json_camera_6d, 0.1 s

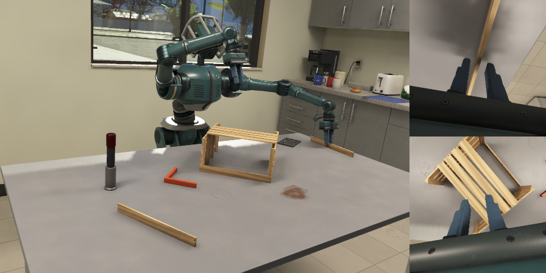R 152 -247 1619, 20 98 2, -68 15 -72, 25. L 715 32 2105, 2 99 10, 86 -7 50, 25. Base. Camera 589, 8 -96 -28
{"right": {"position": [0.152, -0.247, 1.619], "rotation": [0.709, -0.130, -0.693, -0.677, 0.149, -0.721], "gripper": 0.025}, "left": {"position": [0.715, 0.032, 2.105], "rotation": [-0.503, -0.074, 0.861, 0.864, -0.071, 0.498], "gripper": 0.025}, "base": [0.000, 0.000, 0.000]}

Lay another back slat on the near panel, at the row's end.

{"right": {"position": [0.152, -0.248, 1.620], "rotation": [0.709, -0.130, -0.693, -0.677, 0.149, -0.721], "gripper": 0.025}, "left": {"position": [0.714, 0.041, 2.106], "rotation": [-0.503, -0.073, 0.861, 0.864, -0.072, 0.498], "gripper": 0.025}, "base": [0.000, 0.000, 0.000]}
